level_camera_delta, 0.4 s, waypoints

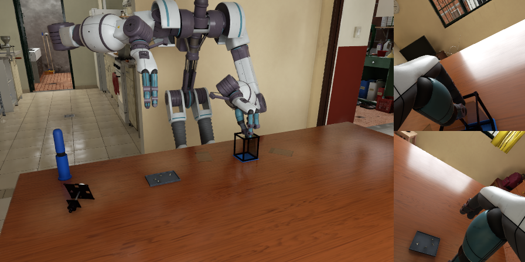R -164 228 1013, 0 100 0, 23 0 -97, 119, tips 21 -13 152, 30 130 154, 6 130 155. L 218 415 1142, 13 95 -30, -58 31 75, 0, tips 22 -48 153, 25 -63 155, 9 -56 78. Base. Camera 522, 0 33 94, 100 0 0

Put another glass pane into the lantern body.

R500500500t500500500i500500500m500500500 L500505499500500500501t503489496i502513495m500500500 B500500500
